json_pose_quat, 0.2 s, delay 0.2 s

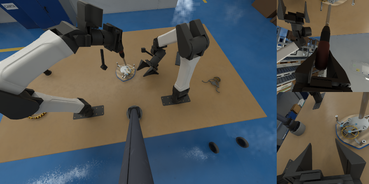R 261 -85 91, -47 69 -56, 88 41 -23, 75. L 328 30 250, 59 -58 -56, 70 71 0, 34. Camera -103 -9 621, 38 -6 -92, -15 -99 0
{"right": {"position": [0.261, -0.085, 0.091], "rotation": [0.443, -0.518, -0.714, -0.159], "gripper": 0.075}, "left": {"position": [0.328, 0.030, 0.250], "rotation": [0.437, 0.334, 0.816, -0.177], "gripper": 0.034}}

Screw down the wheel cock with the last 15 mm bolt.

{"right": {"rotation": [0.443, -0.519, -0.714, -0.159]}, "left": {"position": [0.327, 0.030, 0.249], "rotation": [0.434, 0.334, 0.818, -0.177], "gripper": 0.024}}
